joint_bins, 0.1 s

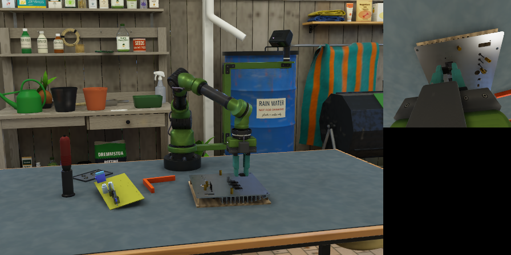R joints 16 49 50 80 -61 82 18, 485 123 100, 0 0 -100, -7 -100 0, 24. Camera 1863 -316 510, -97 19 -17, 19 98 -1

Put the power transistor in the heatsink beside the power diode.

128 131 126 128 128 124 130 58
